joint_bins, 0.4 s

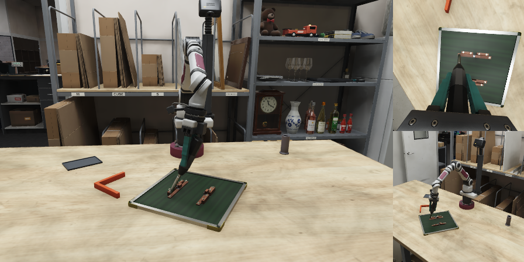R joints 1 38 84 -29 65 -70, 472 -47 902, 4 -16 -99, -85 52 -12, 33. Camera 1264 -126 1212, -96 13 -25, 13 99 2

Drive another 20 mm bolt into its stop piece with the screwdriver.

160 106 142 180 124 71 4
